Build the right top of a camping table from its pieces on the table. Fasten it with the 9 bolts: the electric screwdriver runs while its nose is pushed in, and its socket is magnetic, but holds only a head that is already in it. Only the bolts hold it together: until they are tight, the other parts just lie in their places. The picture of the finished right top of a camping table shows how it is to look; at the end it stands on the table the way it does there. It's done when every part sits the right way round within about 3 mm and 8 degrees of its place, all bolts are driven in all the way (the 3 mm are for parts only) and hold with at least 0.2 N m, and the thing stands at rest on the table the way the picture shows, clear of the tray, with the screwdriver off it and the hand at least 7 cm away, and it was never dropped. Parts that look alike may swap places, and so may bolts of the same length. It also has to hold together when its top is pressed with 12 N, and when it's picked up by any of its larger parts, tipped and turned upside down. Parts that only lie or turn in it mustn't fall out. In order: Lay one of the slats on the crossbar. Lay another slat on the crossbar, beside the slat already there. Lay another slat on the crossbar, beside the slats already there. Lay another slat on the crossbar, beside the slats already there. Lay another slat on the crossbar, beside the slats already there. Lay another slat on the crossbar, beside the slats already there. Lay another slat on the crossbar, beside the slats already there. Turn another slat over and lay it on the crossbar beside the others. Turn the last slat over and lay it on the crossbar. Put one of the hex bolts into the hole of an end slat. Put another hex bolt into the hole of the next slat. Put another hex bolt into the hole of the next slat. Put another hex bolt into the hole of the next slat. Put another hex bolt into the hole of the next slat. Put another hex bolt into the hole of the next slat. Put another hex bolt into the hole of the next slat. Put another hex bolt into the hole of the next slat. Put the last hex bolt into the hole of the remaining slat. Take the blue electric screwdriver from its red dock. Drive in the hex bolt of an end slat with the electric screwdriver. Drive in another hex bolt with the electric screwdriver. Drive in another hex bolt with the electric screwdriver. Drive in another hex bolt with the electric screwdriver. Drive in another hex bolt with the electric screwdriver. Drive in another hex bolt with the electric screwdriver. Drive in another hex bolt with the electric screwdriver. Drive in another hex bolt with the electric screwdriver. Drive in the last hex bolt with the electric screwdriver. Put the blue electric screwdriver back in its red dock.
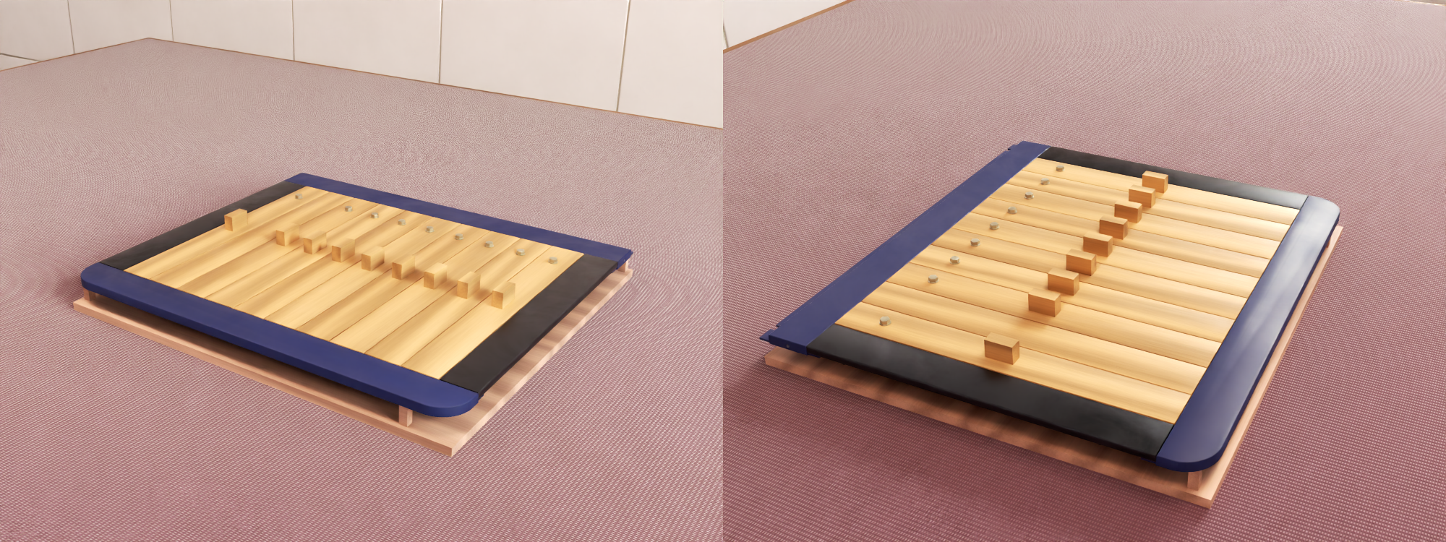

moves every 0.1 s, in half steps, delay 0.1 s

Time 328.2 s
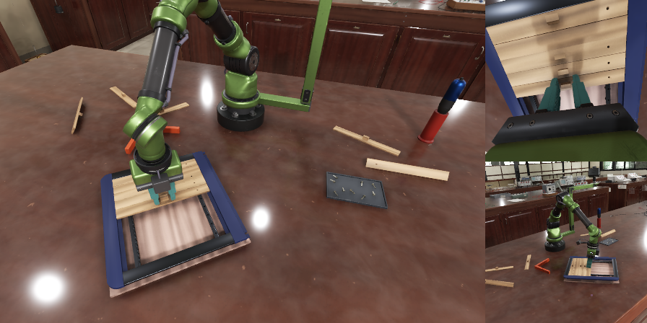C542 R455620353493598516592500540027e473519407

R510450502500496500500
R531434509498488499500
R555434518498478499500
R578450526498470499500
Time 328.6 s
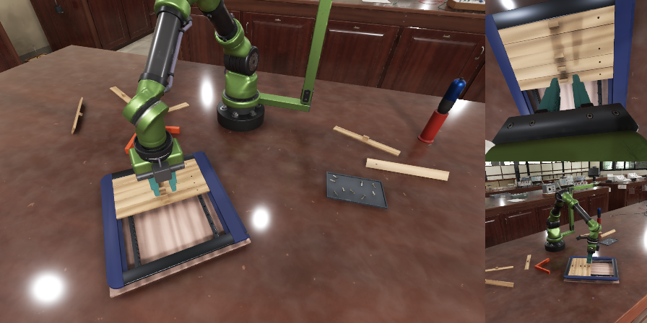C542 R457610354493599515590500544027e476514411

R593470532499466497500
R598484534499462497500
R603492534499462497505
R605498534499462497500
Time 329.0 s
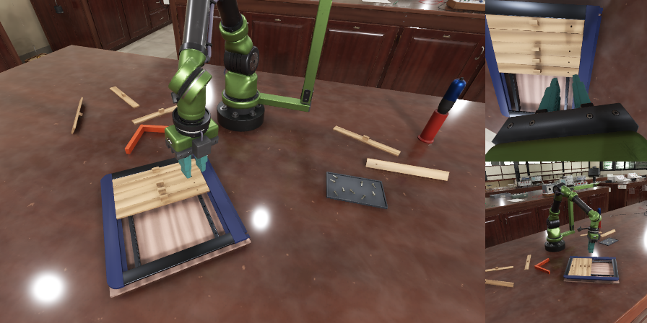C542 R476603361490599511577500564027e484505420

R604498536499462497500
R602498535499462497500
R601498537500464496500
R601498539500462496497
